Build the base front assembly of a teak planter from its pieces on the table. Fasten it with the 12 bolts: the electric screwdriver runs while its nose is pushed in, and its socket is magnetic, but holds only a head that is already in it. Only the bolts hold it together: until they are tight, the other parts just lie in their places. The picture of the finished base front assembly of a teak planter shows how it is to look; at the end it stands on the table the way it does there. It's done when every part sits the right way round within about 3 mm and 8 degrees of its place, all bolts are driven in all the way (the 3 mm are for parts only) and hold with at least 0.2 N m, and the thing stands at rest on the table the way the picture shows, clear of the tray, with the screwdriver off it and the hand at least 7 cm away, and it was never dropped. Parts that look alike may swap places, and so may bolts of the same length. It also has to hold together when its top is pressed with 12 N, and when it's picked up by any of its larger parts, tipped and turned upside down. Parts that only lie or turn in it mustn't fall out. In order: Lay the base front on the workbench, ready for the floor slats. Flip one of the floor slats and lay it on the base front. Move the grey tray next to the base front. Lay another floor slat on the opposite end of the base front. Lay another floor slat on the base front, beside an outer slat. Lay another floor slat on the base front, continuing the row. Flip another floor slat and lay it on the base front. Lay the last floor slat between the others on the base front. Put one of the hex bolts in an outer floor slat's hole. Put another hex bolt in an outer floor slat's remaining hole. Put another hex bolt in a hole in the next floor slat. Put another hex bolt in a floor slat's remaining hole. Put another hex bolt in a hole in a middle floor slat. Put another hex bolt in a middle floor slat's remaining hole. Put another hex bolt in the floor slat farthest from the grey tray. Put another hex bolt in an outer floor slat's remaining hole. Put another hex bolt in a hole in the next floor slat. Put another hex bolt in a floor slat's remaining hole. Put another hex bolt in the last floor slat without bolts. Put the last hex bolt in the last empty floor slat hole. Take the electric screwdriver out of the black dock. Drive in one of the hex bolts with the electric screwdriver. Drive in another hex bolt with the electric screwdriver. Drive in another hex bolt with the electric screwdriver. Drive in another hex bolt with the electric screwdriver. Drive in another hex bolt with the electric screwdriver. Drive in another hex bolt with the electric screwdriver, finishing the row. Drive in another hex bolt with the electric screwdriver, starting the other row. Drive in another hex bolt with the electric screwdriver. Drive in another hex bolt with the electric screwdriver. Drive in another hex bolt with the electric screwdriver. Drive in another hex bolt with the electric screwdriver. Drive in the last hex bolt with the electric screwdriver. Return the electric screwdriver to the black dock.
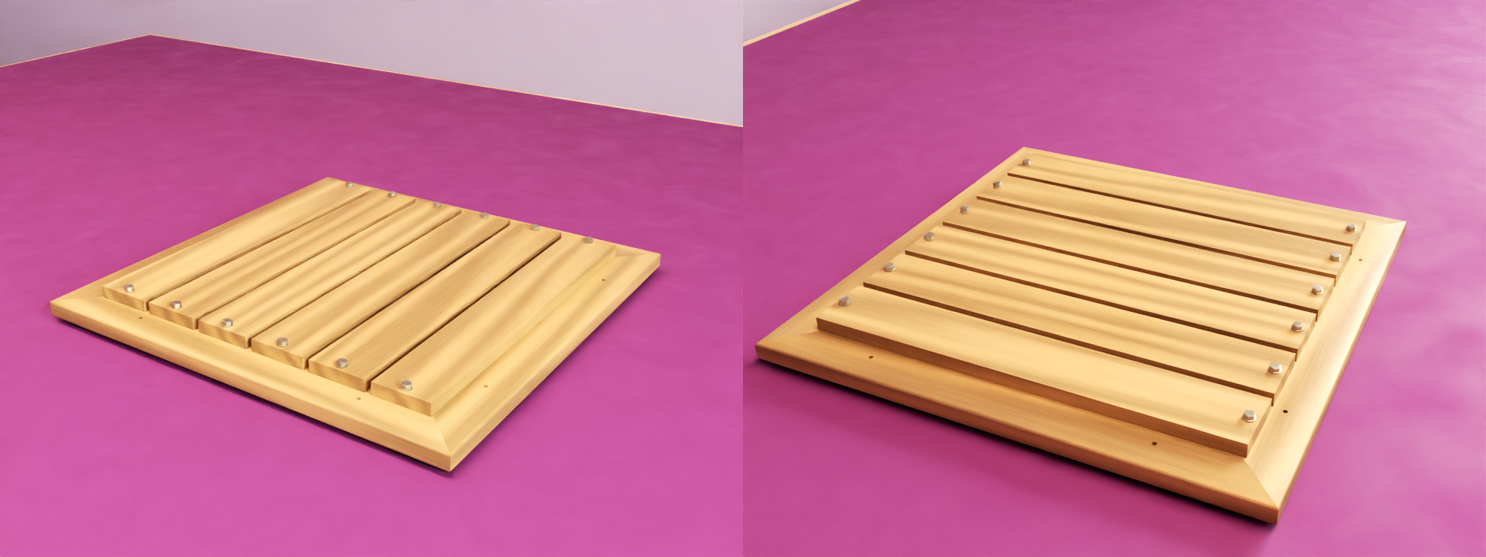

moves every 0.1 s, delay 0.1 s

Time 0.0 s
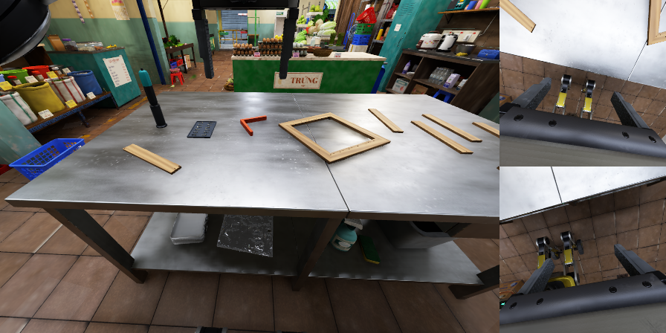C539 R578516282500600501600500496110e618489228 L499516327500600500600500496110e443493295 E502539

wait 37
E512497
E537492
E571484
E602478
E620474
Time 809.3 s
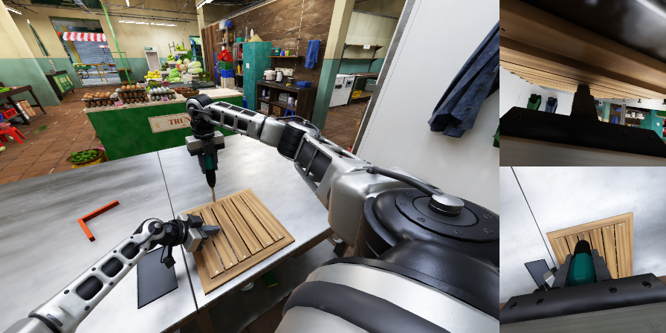C533 R465584372500600501587500550032e530543342 L473624341561560552436500577000e430571244 E453533

hold
hold
R500500500
R500503500
R500504500
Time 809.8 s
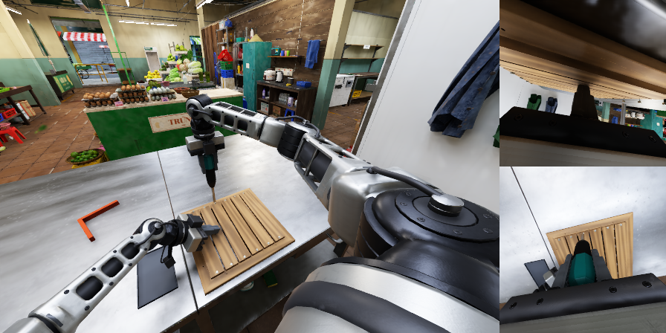C533 R465585372500600501587500550032e530543342 L473624341561560552436500577000e430571244 E453533

R500503500
R500502500
R500504500
R500505500
R500506500
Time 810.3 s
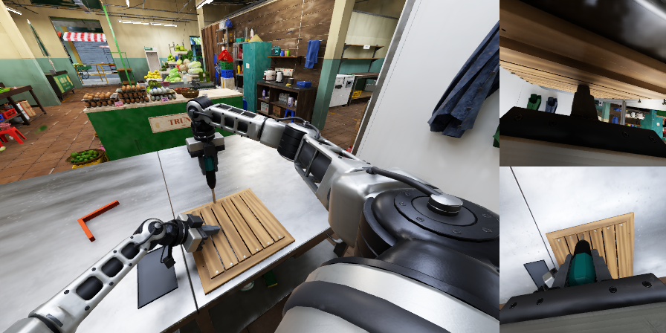C533 R465586372500600501587500550032e530543342 L473624341561560552436500577000e430571244 E453533

hold
R500505500
R501506500
hold
R500506500
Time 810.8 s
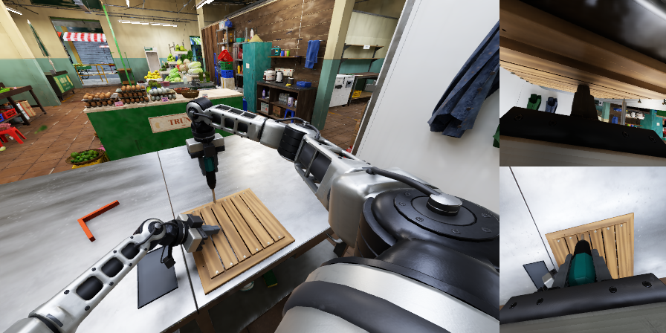C533 R465587372500600501587499550032e530544342 L473624341561560552436500577000e430571244 E453533

R500506500
R500507500
hold
hold
hold
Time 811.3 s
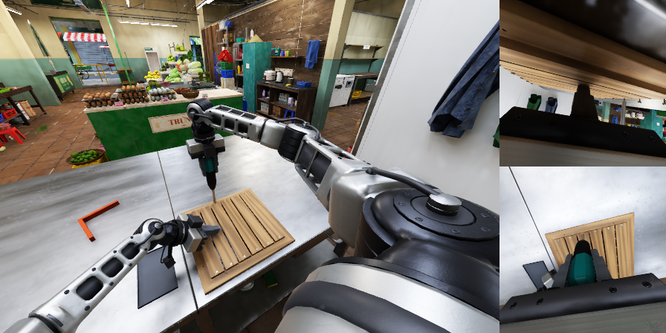C533 R465587372500600501587500550032e530544342 L473624341561560552436500577000e430571244 E453533

R500506500
hold
R500506500
R500506500
hold
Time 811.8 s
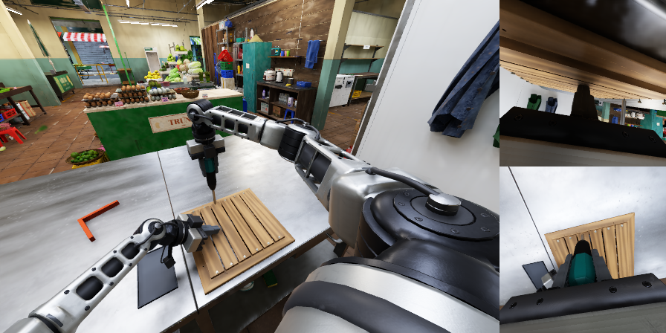C533 R465587372500600501587500550032e530544342 L473624341561560552436500577000e430571244 E453533

R500507500
hold
hold
hold
hold
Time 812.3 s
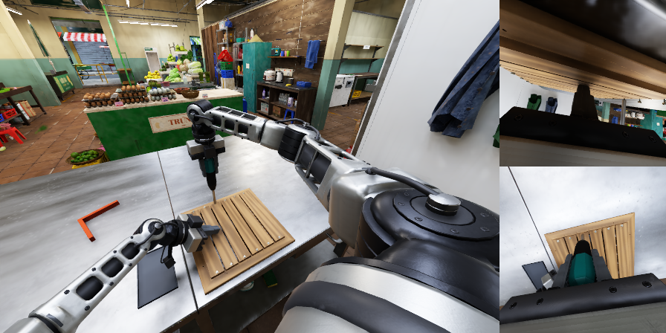C533 R465588373500600501587500550032e530544342 L473624341561560552436500577000e430571244 E453533

R500507500
hold
hold
hold
R500506500
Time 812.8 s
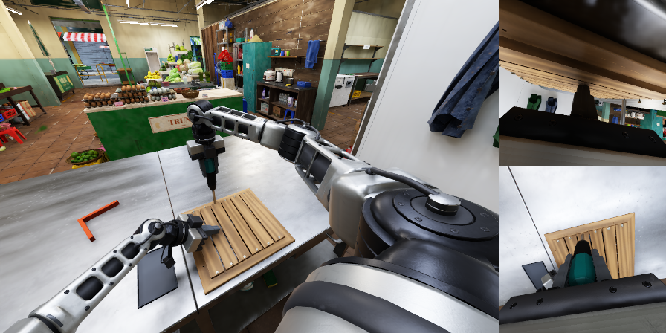C533 R465588373500600501587500550032e530544342 L473624341561560552436500577000e430571244 E453533

hold
hold
hold
R500506500
hold
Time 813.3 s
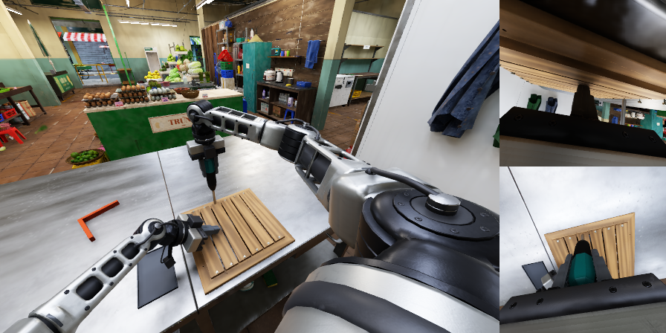C533 R465588372500600501587500550032e530544342 L473624341561560552436500577000e430571244 E453533

R500507500
hold
hold
hold
hold
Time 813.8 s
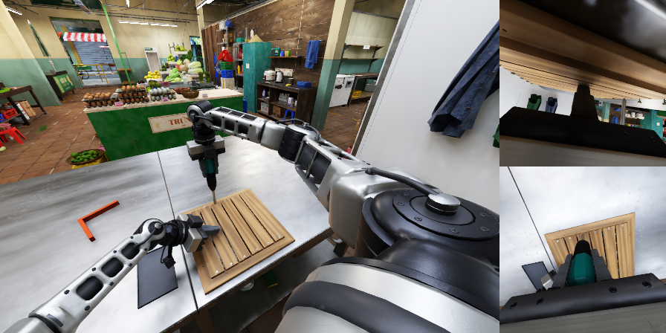C533 R465588373500600501587500550032e530544342 L473624341561560552436500577000e430571244 E453533

hold
hold
hold
hold
hold
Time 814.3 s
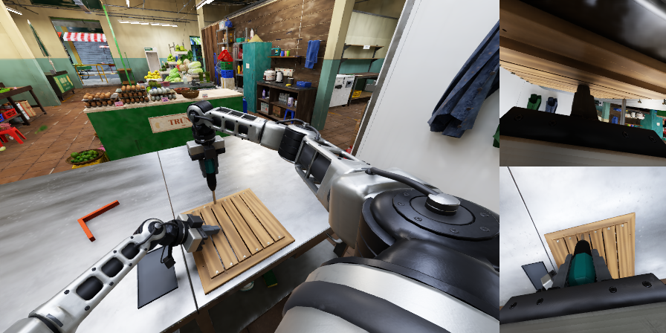C533 R465588373500600501587500550032e530544342 L473624341561560552436500577000e430571244 E453533

R500507500
hold
R500506500
hold
hold
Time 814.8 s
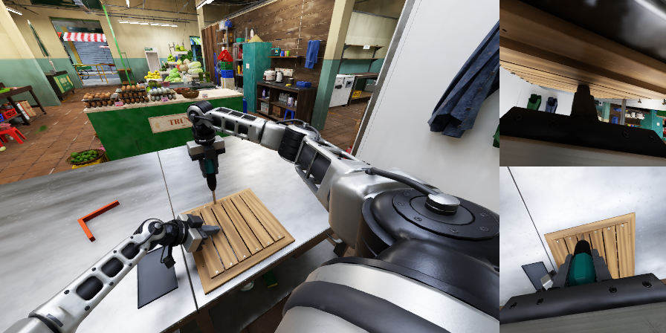C533 R465588373500600501587500550032e530544342 L473624341561560552436500577000e430571244 E453533

R500507500
hold
hold
hold
hold
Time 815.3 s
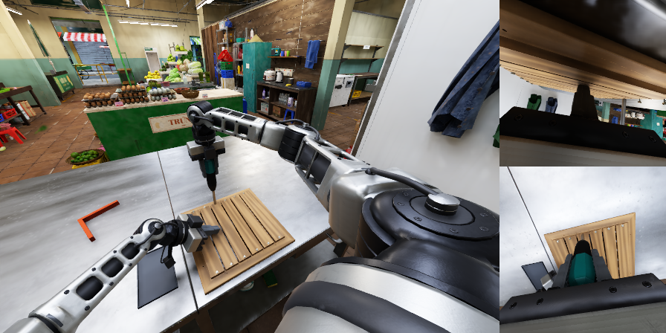C533 R465589373500600501587500550032e530544342 L473624341561560552436500577000e430571244 E453533

hold
hold
hold
hold
hold
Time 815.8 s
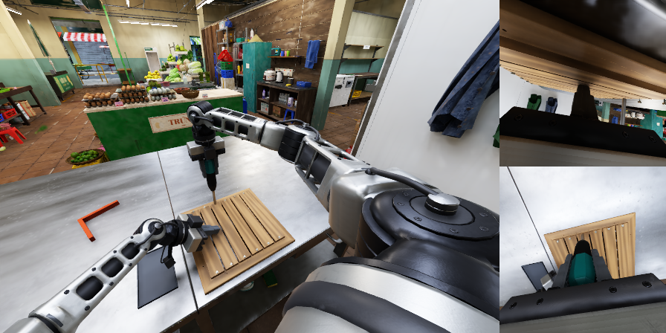C533 R465589373500600501587500550032e530544342 L473624341561560552436500577000e430571244 E453533

hold
R500507500
hold
hold
hold
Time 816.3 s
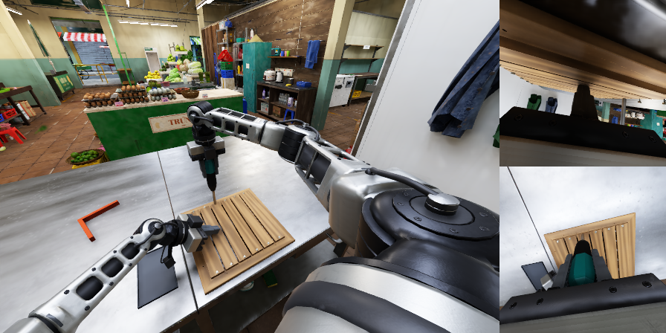C533 R465589373500600501587500550032e530544342 L473624341561560552436500577000e430571244 E453533

hold
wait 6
Re502497501
hold
hold
hold
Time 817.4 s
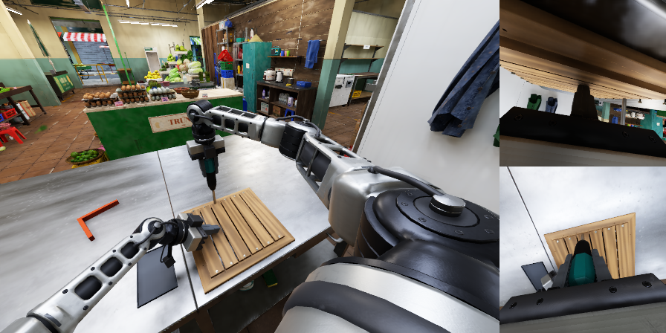C533 R465588373500600501587500550032e530542343 L473623341561560552436500577000e430571244 E453533

hold
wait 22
R500506500
R500504500
R500501500
R500494500
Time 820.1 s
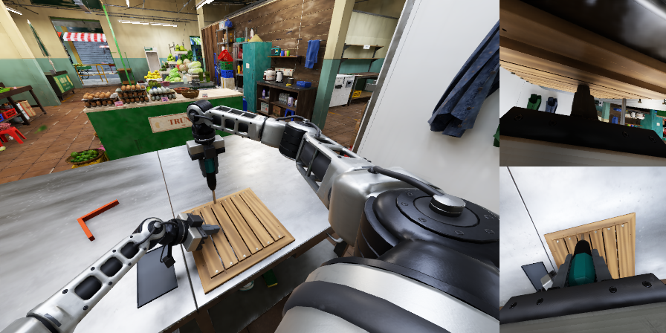C533 R465588373500600501587499550032e531542342 L473623341561560552436500577000e429571244 E453533

R500489500
R499485500
R498484498
R494490496
R489496493
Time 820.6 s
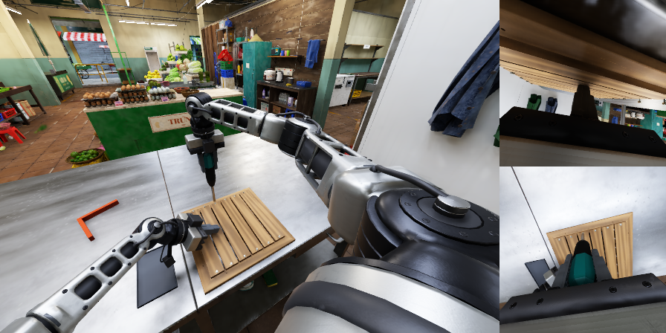C533 R465582372500600501587500550032e530540342 L473623341561560552436500577000e430571244 E453533

R483499490
R481500489
R484502491
R490504494
R495504497
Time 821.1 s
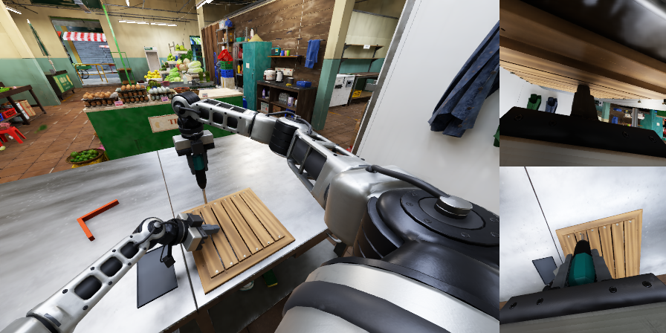C533 R457582367500600501587500550032e523540341 L473623341561560552436500577000e430571244 E453533

R498502499
hold
hold
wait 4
R500501500
R500504501
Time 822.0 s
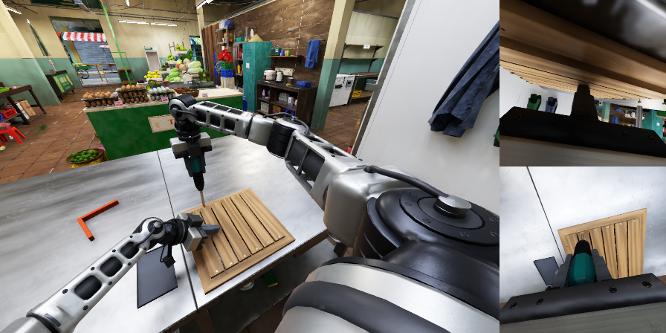C533 R456583366500600501587500550032e523540341 L473623341561560552436500577000e430571244 E453533

R500506501
R500505500
R500505499
R500506500
R500505500
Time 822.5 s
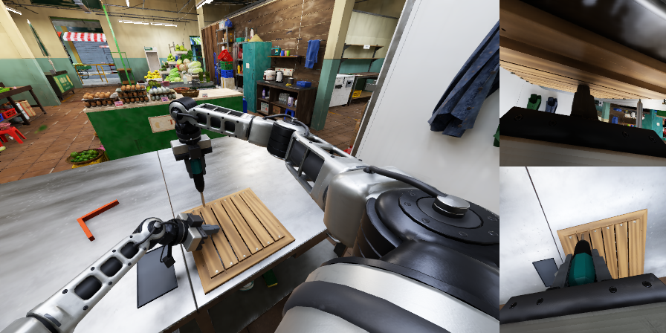C533 R456585367500600501587500550032e523541341 L473623341561560552436500577000e430571244 E453533

R500505500
R501506500
R501506499
R501507498
hold
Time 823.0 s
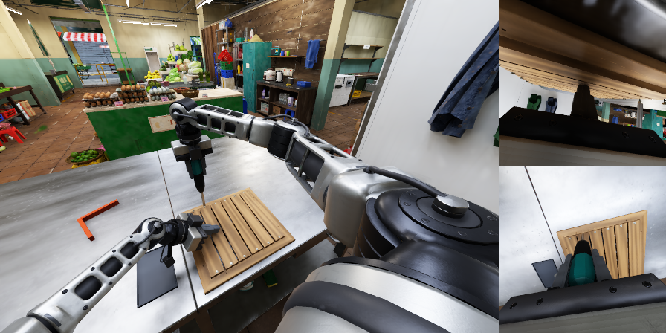C533 R456586367500600502587499550032e523541341 L473623341561560552436500577000e429571244 E453533

R500506500
R500505500
R500506500
hold
R500506500
